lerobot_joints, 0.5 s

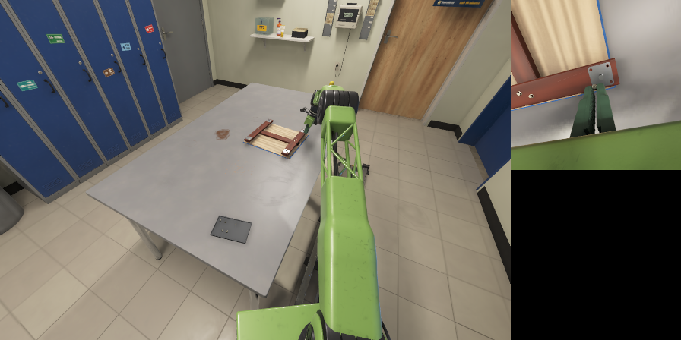R joints 15 68 47 12 61 -73, 1148 -241 31, 12 16 -98, 79 -61 0, 6. Torso joints 580. Base. Head -5 42. Camera 23 187 748, 74 -7 -67, -9 -100 0
{"j1.pos": 14.8, "j2.pos": 67.9, "j3.pos": 46.8, "j4.pos": 12.0, "j5.pos": 61.2, "j6.pos": -72.7, "grip.pos": 6, "t1.pos": 579.9, "forward.pos": 0.0, "left.pos": 0.0, "turn_left.pos": 0.0, "pan.pos": -5.1, "tilt.pos": 42.0}

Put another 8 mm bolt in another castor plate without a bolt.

{"j1.pos": 14.9, "j2.pos": 68.1, "j3.pos": 46.7, "j4.pos": 12.0, "j5.pos": 61.1, "j6.pos": -72.7, "grip.pos": 0, "t1.pos": 579.9, "forward.pos": -0.1, "left.pos": 0.0, "turn_left.pos": 0.0, "pan.pos": -4.9, "tilt.pos": 42.1}
